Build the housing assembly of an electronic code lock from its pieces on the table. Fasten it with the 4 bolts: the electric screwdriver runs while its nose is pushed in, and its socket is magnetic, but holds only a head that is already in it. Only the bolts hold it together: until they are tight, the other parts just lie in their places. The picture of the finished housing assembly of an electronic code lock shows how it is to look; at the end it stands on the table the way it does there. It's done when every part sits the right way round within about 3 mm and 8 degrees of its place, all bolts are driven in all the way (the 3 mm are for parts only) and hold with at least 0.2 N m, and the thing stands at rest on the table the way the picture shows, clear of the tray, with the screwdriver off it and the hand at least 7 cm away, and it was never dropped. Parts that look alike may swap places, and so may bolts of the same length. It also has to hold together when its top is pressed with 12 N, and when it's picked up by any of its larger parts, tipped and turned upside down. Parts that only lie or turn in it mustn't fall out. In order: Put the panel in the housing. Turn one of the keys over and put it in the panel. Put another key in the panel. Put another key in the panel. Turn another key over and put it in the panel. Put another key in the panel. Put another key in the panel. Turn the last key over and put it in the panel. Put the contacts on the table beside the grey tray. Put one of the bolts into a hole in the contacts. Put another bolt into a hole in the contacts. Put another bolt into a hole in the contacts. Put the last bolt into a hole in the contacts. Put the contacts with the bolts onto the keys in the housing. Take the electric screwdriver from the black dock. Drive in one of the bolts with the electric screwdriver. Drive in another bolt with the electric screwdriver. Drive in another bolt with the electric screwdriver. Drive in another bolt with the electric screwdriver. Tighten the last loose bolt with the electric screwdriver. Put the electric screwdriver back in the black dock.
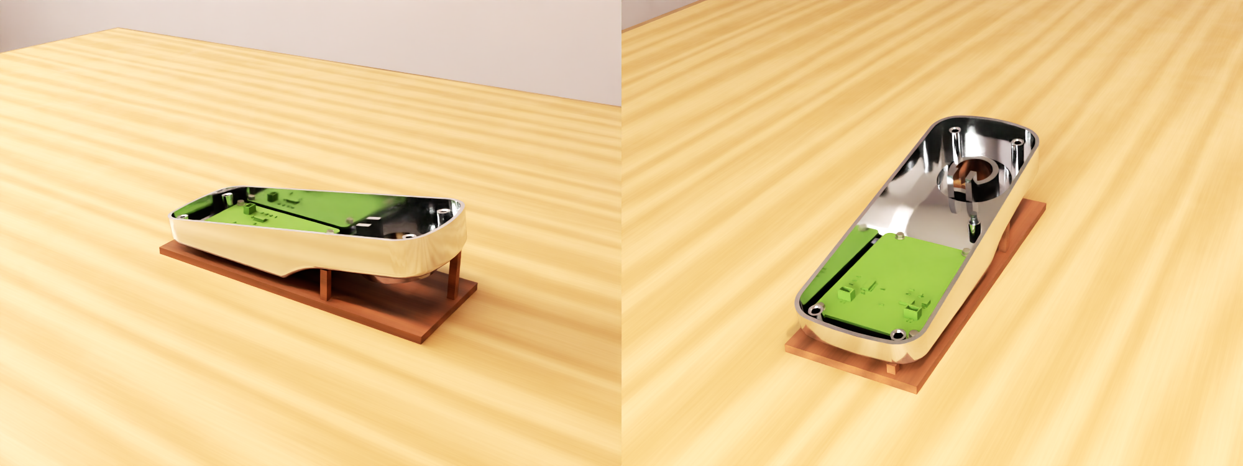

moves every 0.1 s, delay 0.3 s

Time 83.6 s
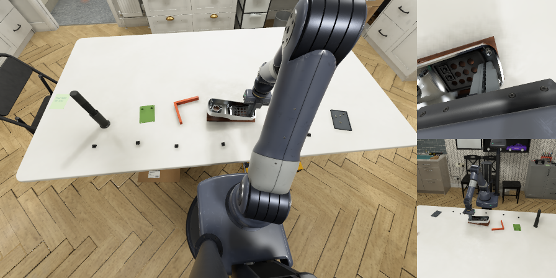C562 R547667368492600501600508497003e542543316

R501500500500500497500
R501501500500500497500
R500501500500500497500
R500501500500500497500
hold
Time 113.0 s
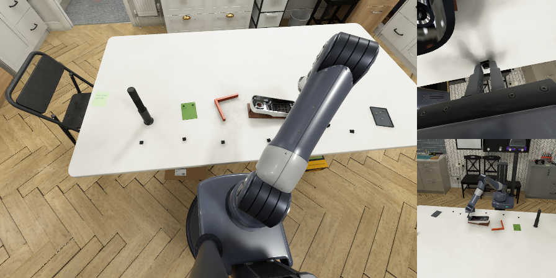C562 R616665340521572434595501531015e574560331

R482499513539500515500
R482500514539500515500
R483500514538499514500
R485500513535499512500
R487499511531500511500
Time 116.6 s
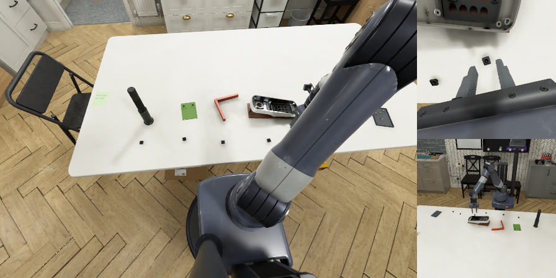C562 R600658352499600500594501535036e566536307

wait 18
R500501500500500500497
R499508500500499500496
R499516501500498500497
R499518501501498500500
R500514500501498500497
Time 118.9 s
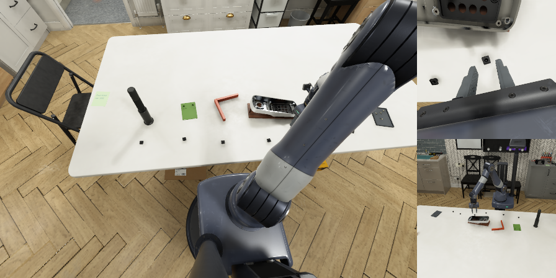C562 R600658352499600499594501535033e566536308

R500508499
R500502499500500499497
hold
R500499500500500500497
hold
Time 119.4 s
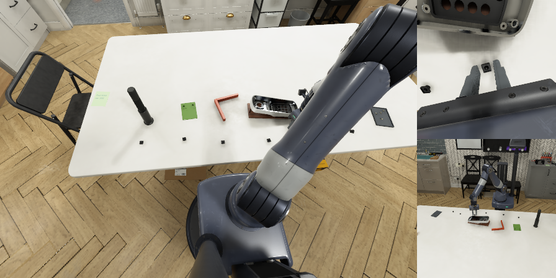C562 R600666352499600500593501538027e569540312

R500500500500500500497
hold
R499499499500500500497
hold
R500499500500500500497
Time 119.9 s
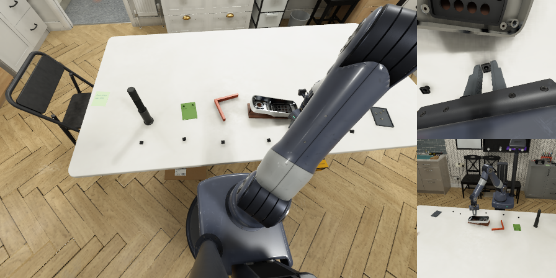C562 R600666352500600500593500538018e569540312

hold
hold
hold
hold
hold
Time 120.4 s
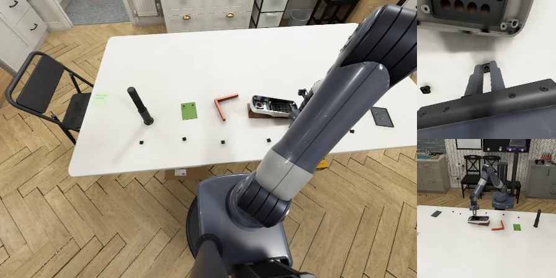C562 R600666352500600499593500538015e569540312

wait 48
R499497500
R498487501501501500500
R495477506502504500500
R488473516505510500500
R483473526507514500500
R480474531508517501500
R478480532509518501500
R478494531509517502500
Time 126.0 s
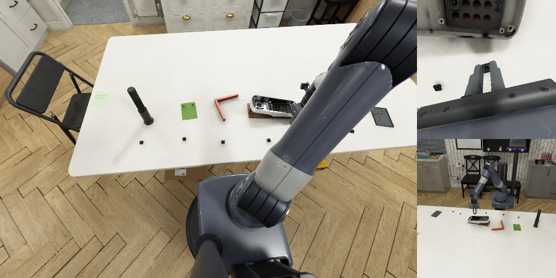C562 R597657356500600503595499530015e564536308

R482506526508514502500
R490515515505508502500
R498516504502503501500
R501510500
hold
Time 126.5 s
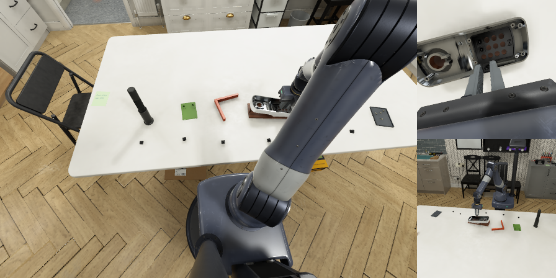C562 R586651373501598519600499499015e558534309

hold
hold
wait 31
R499505499502500500500
R498514498504500499500
R498516498504500499500
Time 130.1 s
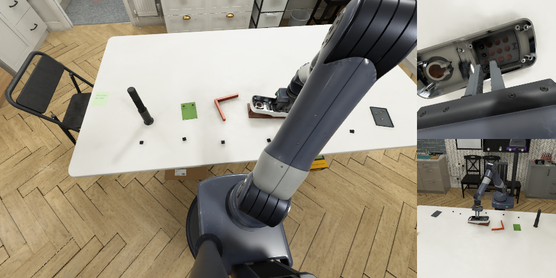C562 R586655374501598520600500497015e559536312

R498512499503500500500
R499506500
R500503500
hold
hold
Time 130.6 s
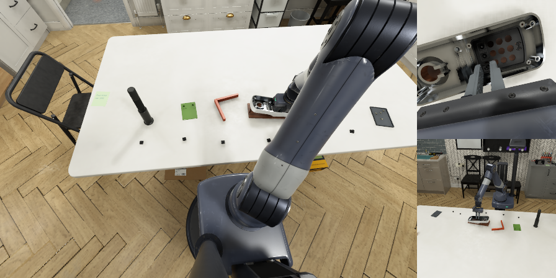C562 R585661373502597525600499497015e560537314

R500500499
R500501499499500500500
R500501499496500500500
R500501499494500500500
R501501499493500500500
R501501499491500500500
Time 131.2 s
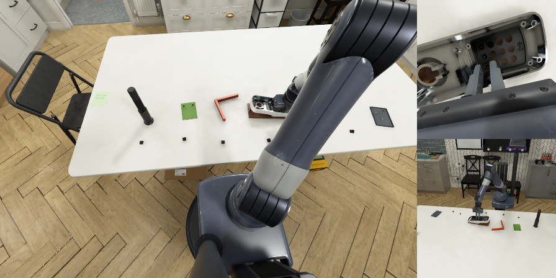C562 R585662373501597525600499497015e560538314

R501501500490500500500
R500501500489500500500
R500501500491500500500
R500501499493500500500
R500500499496500500500
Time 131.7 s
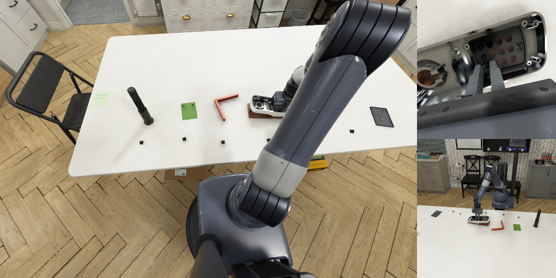C562 R585662374501599511600499497015e560540318

hold
hold
hold
hold
hold
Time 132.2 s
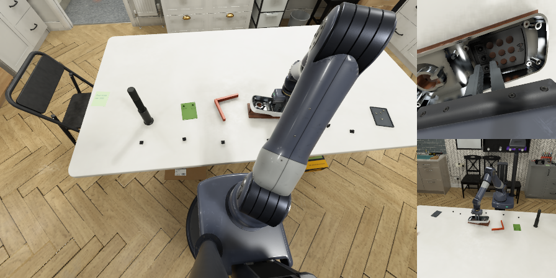C562 R585663374501600500600499497015e560543321

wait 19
R500500499500500500505
hold
R500499499
R499494499
R499485499
R500480500
R501477500
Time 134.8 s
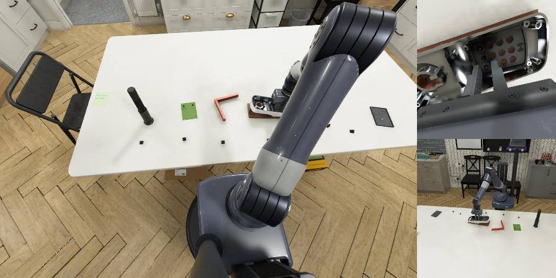C562 R585663374501600500600499497020e560543321

R501483499
hold
hold
hold
hold
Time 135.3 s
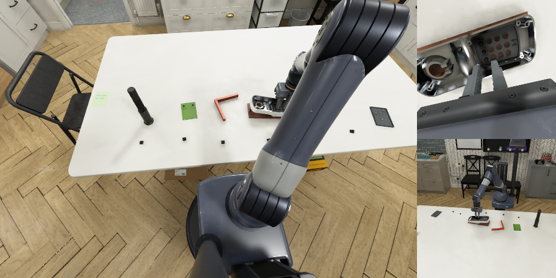C562 R586653374501600500600499497020e558539317

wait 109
R499495498500500500504
R498486496500499500500
R494484487500497500500
R488492472500495501500
R484500461500494501504
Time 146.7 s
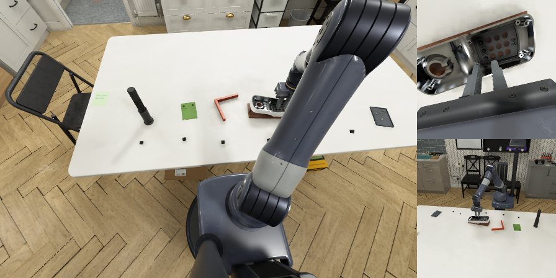C562 R585653373501600500600499497024e558538316

R483505458500493500500
R483507458499493500504
R483506459499493501500
R483506459500492501503
R484508461500493501500
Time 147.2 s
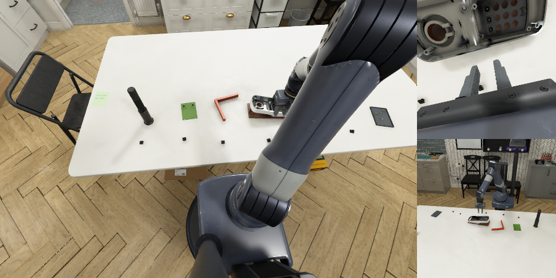C562 R579650358501600500600499507028e553531305

R487511468499495501500
R492515482499497500500
R496513493
R498507498500499500500
hold
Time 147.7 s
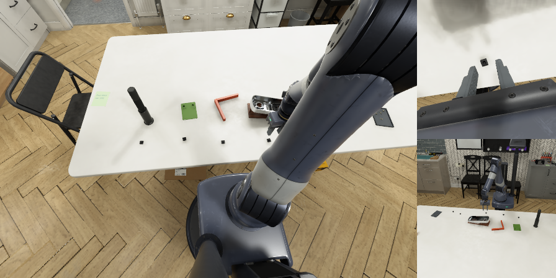C562 R568655339499600500598501519035e547526297

hold
hold
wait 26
R500500500500500500497
R500505500500500500508
R500514500500501500497
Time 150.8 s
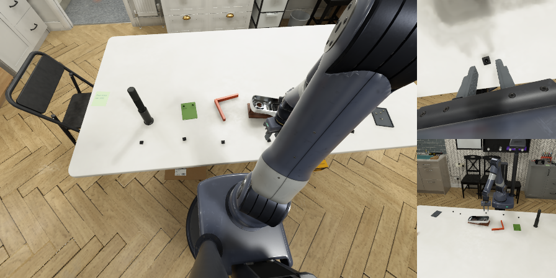C562 R569658336500600499598500521035e550527298

R500517500
R500515500
R500509499500500500497
hold
R500500500500500500497
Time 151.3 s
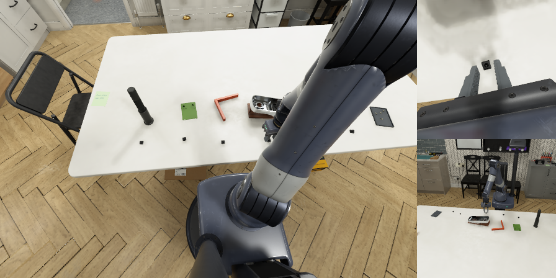C562 R569664336500600499598500520029e552529302

hold
R500500500500500500497
hold
R500500499500500500497
hold
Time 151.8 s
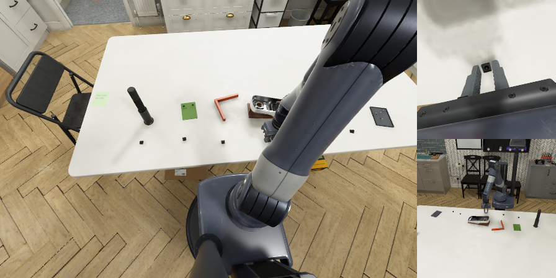C562 R569666336500600499598500520020e553530304

R500499500501500500497
hold
R500500500500500500497
hold
hold
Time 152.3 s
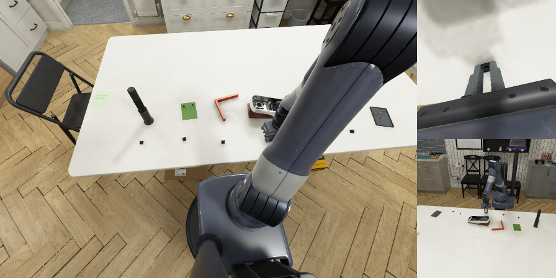C562 R569665336500600500598500520015e553530304

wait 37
R500497500
R500488500500501500500
R501477501500505500500
R505471507501518500500
R509471513502531500500
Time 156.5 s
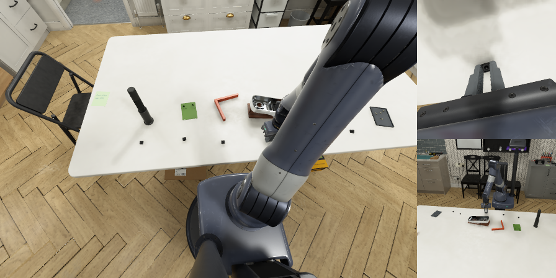C562 R569665336500600499598500520015e553530304

R511480517503540500500
R511491518503543501500
R510495519502545502500
R510495519503545502500
R511496519503544502500
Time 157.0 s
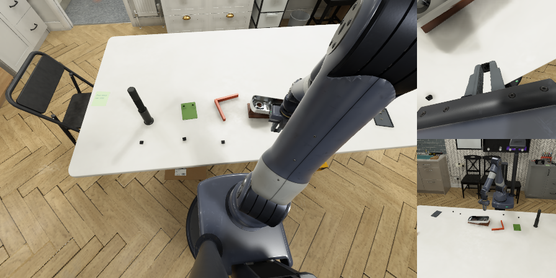C562 R571652343500600503595501470015e547526296

R512496520503545503500
R512496520503545503500
R512496519503545504500
R511496519503545504500
R511495519503545505500
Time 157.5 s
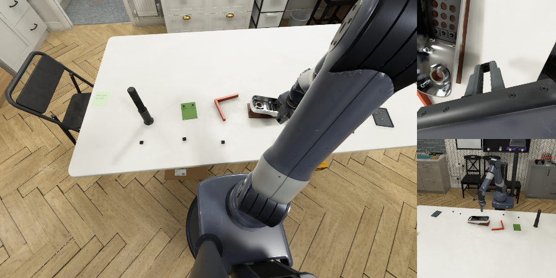C562 R579649353499600509540509409015e552528298

R511495519503544505500
R512495519503545506500
R511496518503545506500
R510496518503545507500
R510496519503544507500
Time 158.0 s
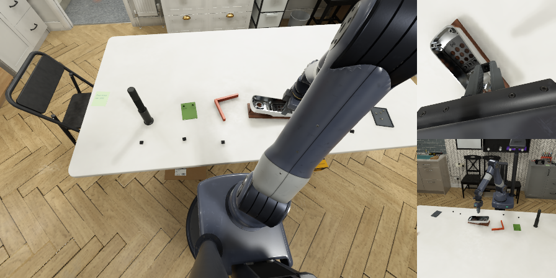C562 R585647363500599515456513411015e555530302

R511498519503543507500
R511507518503541507500
R510517516503537507500
R506522509502522505500
R502521503501509502500
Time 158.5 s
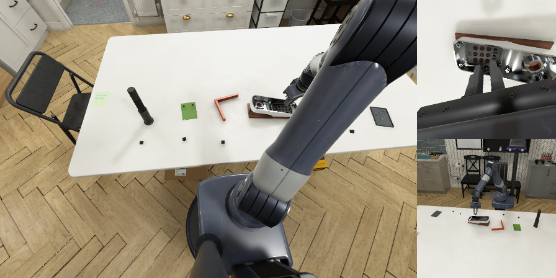C562 R591646374501598521404506474015e558533307

R499513499
R499504499
hold
hold
hold
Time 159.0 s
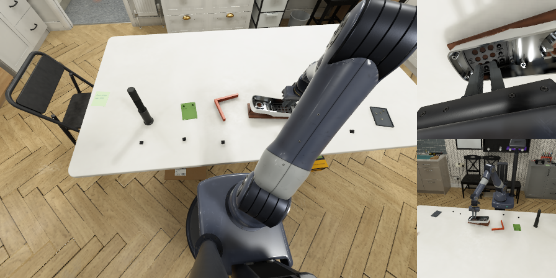C562 R593655377501597522400500503015e563538313

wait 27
R500502499501500500500
R500509500503500500500
R501515501504500500500
R500514500503500500500
R499510499502500500500
R500505499
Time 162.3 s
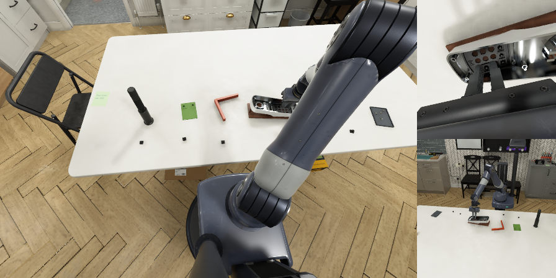C562 R594658378501597525400500502015e563539314

hold
R500500500
R499500500
R499500499499500500500
R500500499498500500500
R500500499496500500500
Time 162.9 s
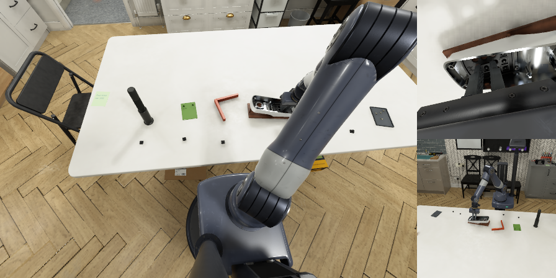C562 R594662378501596528400500502015e565541316

R500500499494500500500
R500500499492500500500
R500500500490500500500
R500499500489500500500
R500499500490500500500
